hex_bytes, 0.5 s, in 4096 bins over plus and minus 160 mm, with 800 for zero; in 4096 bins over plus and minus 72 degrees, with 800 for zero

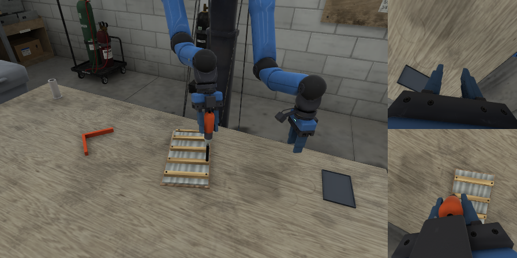R 53 490 695, 7 93 -36, -97 -2 -26, 39. L 360 553 687, 1 100 0, -8 0 100, 40. Base. Camera 665, 0 58 82, 100 -1 0

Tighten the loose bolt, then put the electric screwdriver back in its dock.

7F18287E481F81680CFCD80080080080080080092C800800800
